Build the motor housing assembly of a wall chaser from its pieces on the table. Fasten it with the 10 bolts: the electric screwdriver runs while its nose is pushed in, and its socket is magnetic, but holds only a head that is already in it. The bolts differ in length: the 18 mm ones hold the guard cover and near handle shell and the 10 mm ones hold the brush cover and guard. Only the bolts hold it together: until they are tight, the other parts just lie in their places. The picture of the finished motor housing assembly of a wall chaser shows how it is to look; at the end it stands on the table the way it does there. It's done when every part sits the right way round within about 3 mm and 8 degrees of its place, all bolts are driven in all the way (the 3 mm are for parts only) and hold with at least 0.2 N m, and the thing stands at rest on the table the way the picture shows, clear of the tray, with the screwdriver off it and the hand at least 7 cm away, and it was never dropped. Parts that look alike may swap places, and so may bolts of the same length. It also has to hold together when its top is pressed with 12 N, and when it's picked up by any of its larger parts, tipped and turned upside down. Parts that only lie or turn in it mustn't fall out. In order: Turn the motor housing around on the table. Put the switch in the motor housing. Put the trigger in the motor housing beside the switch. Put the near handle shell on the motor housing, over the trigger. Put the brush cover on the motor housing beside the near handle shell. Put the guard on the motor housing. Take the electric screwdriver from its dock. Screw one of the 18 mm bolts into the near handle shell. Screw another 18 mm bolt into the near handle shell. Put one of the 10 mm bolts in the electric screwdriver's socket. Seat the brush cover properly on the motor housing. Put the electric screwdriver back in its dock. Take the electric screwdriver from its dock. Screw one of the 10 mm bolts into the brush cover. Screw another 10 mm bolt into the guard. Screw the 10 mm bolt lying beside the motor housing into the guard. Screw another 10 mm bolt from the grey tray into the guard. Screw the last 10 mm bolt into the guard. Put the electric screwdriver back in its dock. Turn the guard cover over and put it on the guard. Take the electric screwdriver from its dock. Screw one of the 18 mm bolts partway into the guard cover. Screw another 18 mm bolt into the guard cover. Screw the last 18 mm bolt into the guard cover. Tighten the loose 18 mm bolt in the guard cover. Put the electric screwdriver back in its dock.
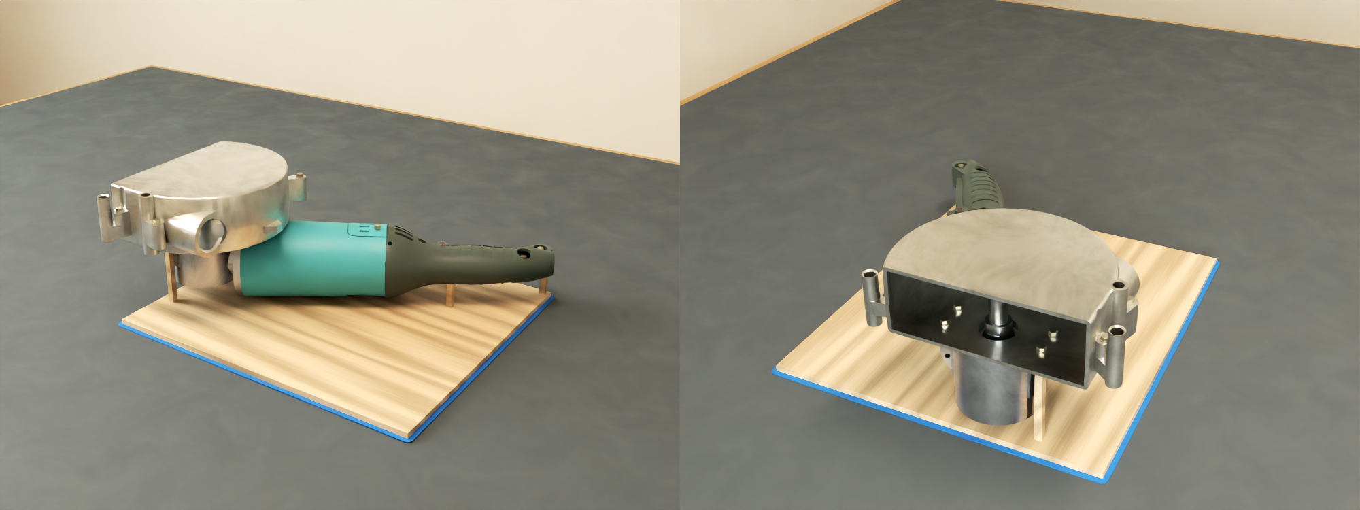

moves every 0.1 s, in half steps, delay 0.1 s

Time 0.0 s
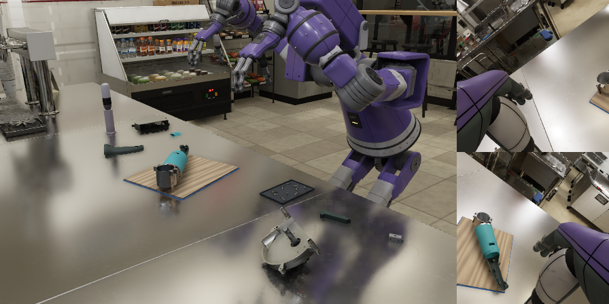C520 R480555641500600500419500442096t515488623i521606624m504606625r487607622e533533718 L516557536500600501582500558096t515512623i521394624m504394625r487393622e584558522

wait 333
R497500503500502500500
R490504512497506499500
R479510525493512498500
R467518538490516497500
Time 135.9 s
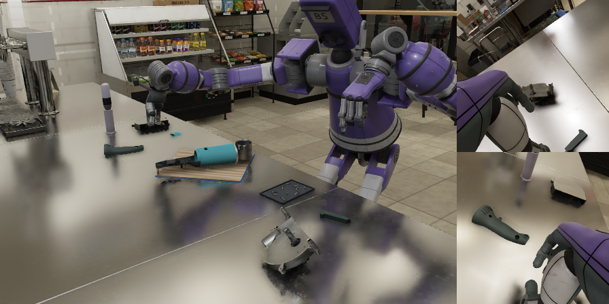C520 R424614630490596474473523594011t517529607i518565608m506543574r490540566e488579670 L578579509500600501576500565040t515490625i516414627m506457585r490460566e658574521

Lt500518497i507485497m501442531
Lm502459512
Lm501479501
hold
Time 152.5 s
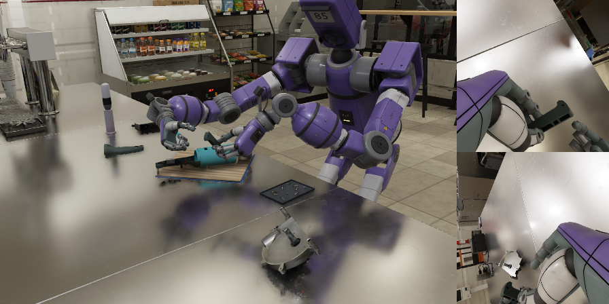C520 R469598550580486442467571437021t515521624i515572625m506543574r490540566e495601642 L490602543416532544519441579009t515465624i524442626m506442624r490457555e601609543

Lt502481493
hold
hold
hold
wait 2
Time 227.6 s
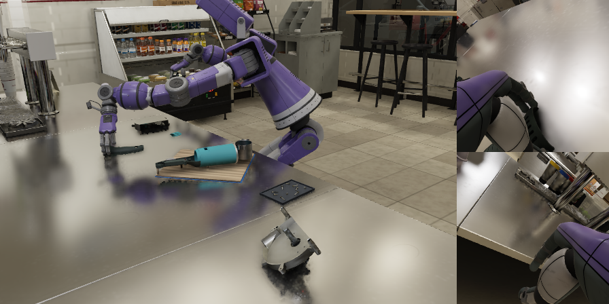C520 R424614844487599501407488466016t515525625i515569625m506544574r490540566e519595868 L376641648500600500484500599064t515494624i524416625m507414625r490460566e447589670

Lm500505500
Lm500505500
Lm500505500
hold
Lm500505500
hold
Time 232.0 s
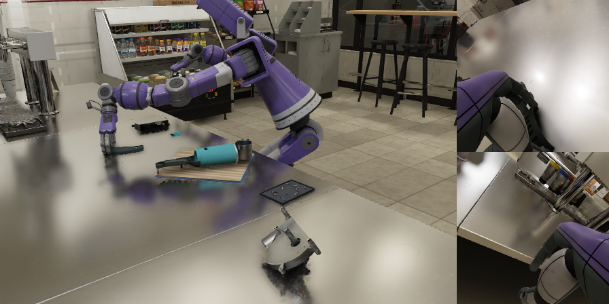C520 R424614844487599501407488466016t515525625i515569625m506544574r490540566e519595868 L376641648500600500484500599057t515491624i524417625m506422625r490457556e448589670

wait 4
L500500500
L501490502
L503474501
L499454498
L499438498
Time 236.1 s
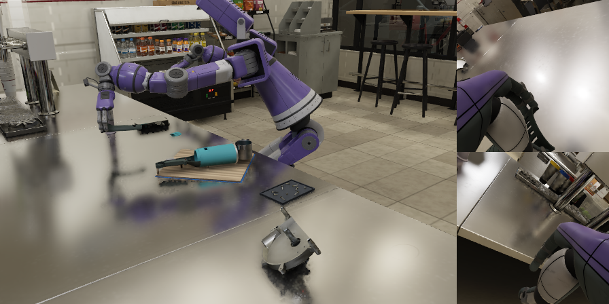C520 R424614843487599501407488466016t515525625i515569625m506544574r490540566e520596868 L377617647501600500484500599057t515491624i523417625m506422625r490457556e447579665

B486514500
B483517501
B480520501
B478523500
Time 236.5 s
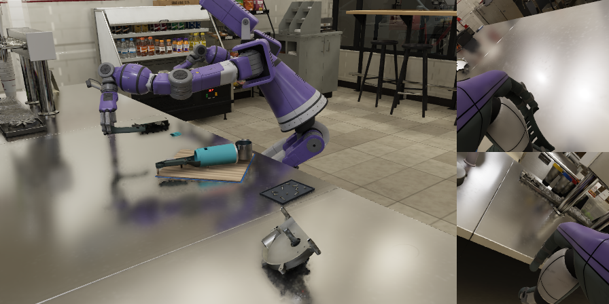C520 R430614835487599501407488466016t515525625i515569625m506544574r490540566e524596861 L383617639501600500484500599057t515491624i523417625m506422625r490457556e452579659

B475526500
B473528501
B470531501
B468532501
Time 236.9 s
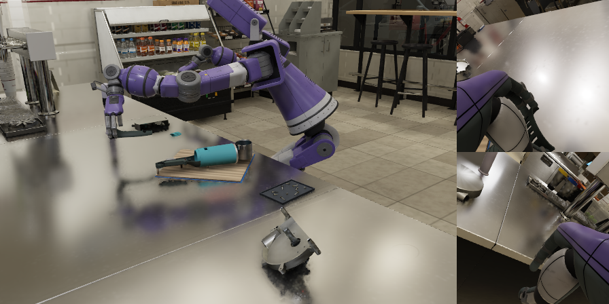C520 R440614820487599501407488466016t515525625i515569625m506544574r490540566e536596844 L393617624501600500484500599057t515491624i523417625m506422625r490457556e463579642

B466535501
B466535501
B464537500
B463538500
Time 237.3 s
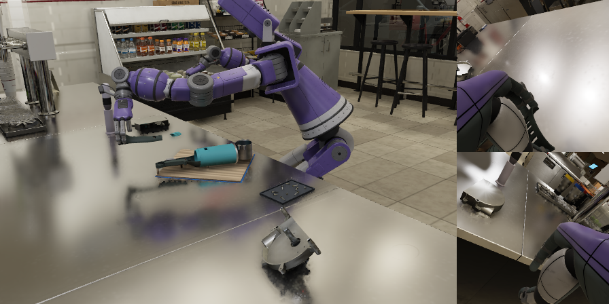C520 R452614802487599501407488466016t515525625i515569625m506544574r490540566e548596826 L406617606501600500483500599057t515491624i523417625m506422625r490457556e476579624

B463539501
B462539501
B462539501
B462539501
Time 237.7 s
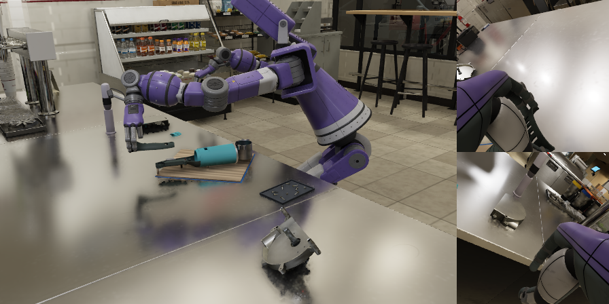C520 R466614782487599501407488466016t515525625i515569625m506544574r490540566e561596807 L420617586501600500483500599057t515491624i523417625m506422625r490457556e490579604

B463538501
B465536500
Li500512499 B465536500
B466535501
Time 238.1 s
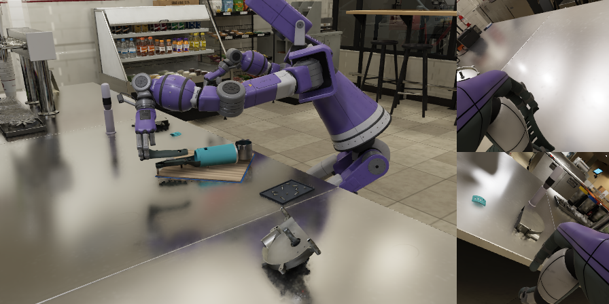C520 R477614766487599501407488465016t515525625i515569625m506544574r490540566e571596793 L431617569501600500483500599057t515491624i524417625m506422625r490457556e500579590

B468532501
Lm499511497 B471530501
B473528501
B475525500
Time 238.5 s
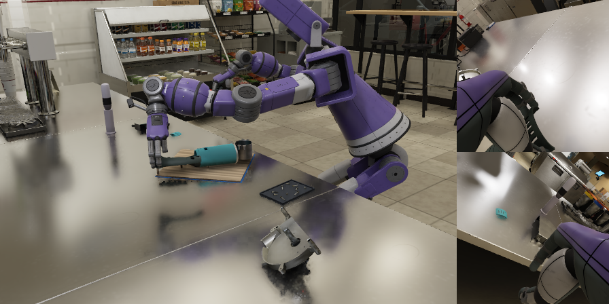C520 R489614747486599501407488465016t515525625i515569625m506544574r490540566e585596773 L444617551500600500483500599057t515491624i524417625m506422625r490457556e514579570

Lt501477498 B477523500
B481520500
B484517501
B486514501
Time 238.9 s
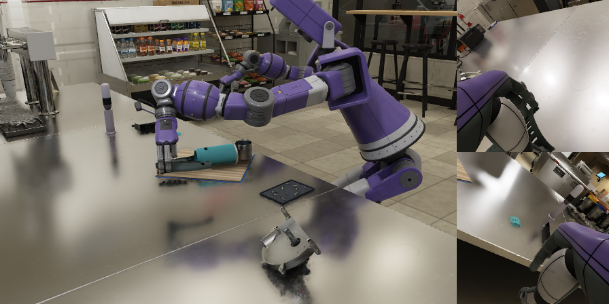C520 R496614737486599501407488465016t515525625i515569625m506544574r490540566e592596763 L452617541500600500483500598057t514491625i524417625m506422625r490457556e522579560

Li498512499 B489511500
B493507500
B497504500
hold
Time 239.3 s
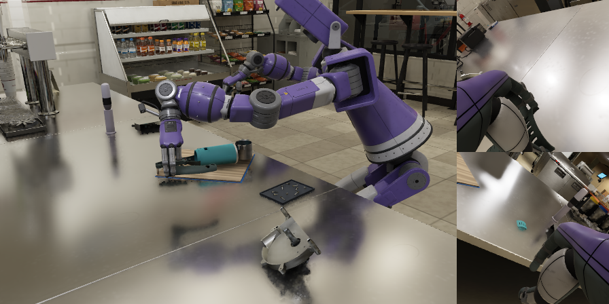C520 R499614733486599501407488465016t515525625i515569625m506544574r490540566e594596759 L455617537500600500483500598057t514491625i523417625m506422625r490457556e525579556

hold
hold
hold
hold
hold
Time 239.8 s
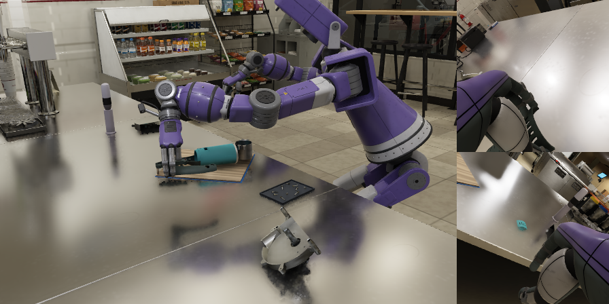C520 R499614733487599501407488465016t515525625i515569625m506544574r490540566e594596759 L455617537501600500483500598057t514491625i523417625m506422625r490457556e525579556

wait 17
L501500502500504500500
L502500506500510500500
L503500514500520500500
L507500525500534500500
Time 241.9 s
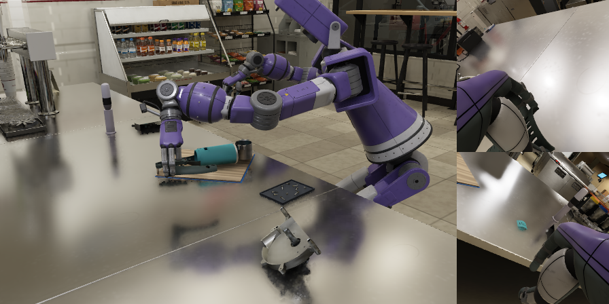C520 R499614733487599501407488465016t515525625i515569625m506544574r490540566e594596759 L455617538500600500488500599057t514491625i523417625m506422625r490457556e525580554

L508502533500546500500
L510502539499556498500
L510500543499562498500
L509500548500562500500
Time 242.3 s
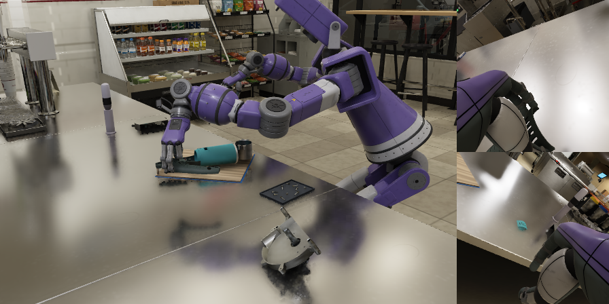C520 R499614733487599500407488465016t515525625i515569625m506544574r490540566e594596759 L457617547501600499531501595057t514491625i523417625m506422625r490457556e533584544

L509498548500562500500m501510497e533498462
L510498545502562499500
L512500545502562499500
L510500545499564498500
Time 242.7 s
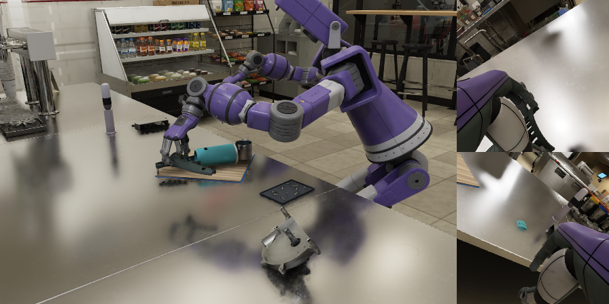C520 R499614733487599501407488465016t515525625i515569625m506544574r490540566e595595759 L459617556500600498566501575056t514491625i524417625m507422625r490457556e539584538

L510498545499564498500
L510500543502562499500
L510500545502564499500t502477497
L510500543500562500500e518488480
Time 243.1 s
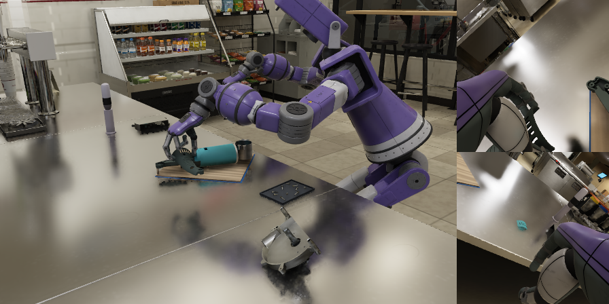C520 R499614733487599501407488465016t515525625i515569625m506544574r490540566e595595759 L461617567499600498596501529056t515491625i524418625m507422625r490457556e546584532

L509498541500562500500
L509498541502562499500
L509500541502562499500
L509500541500562500500
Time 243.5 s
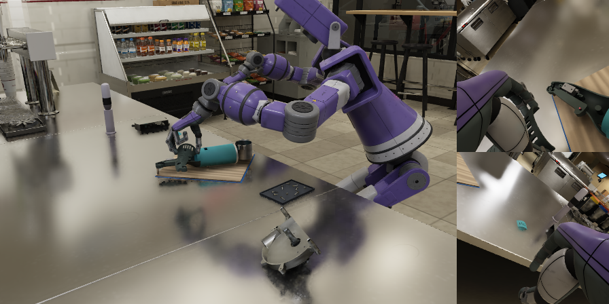C520 R499614733487599501407488465016t515525625i515569625m506544574r490540566e594596759 L463617576498600498598501483056t515491625i524417625m507423625r490457556e548582529

L510500543500564500500
L510500543500564500500
L508500544500564500500
L510498545500562500500
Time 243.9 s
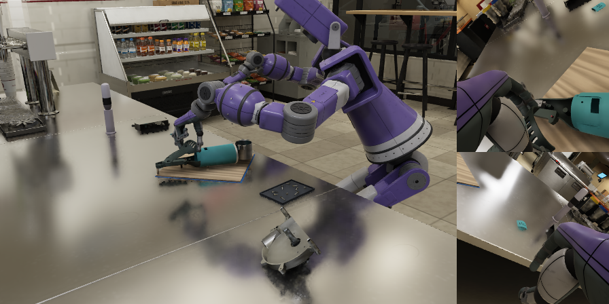C520 R499614733487599501407488465016t515525625i515569625m506544574r490540566e594596759 L465617585497600499583502444056t515491625i524417625m507423625r490457556e547583530

L512496549500564500500
L511498547499564498500
L508508540499558498500e467504533
L507522531500546500500
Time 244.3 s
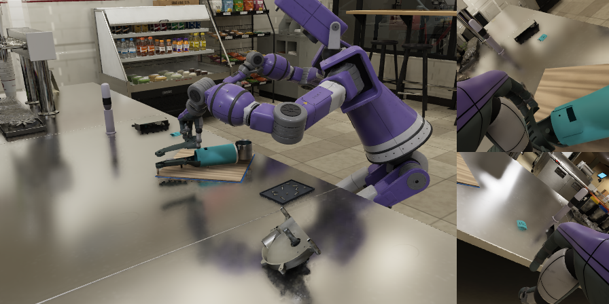C520 R499614733487599501407488465016t515525625i515569625m506544574r490540566e594596759 L467617596497600500543501410056t515491625i524417625m507423625r490457556e539585538

L506532521500532500500
L502534510m499510498
L499526503
L499514498
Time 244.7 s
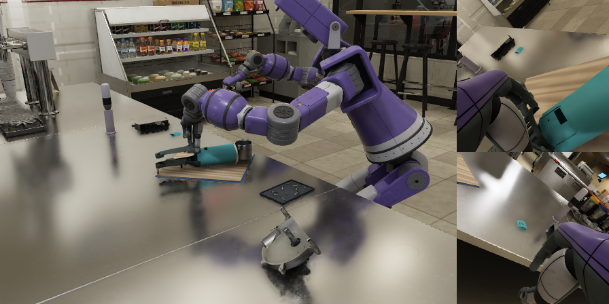C520 R499614733487599501407488465016t515525625i515569625m506544574r490540566e594596759 L468623599497600501530501404056t515491625i523417625m506423625r490457556e537588541

hold
L500504500
L500504500
hold
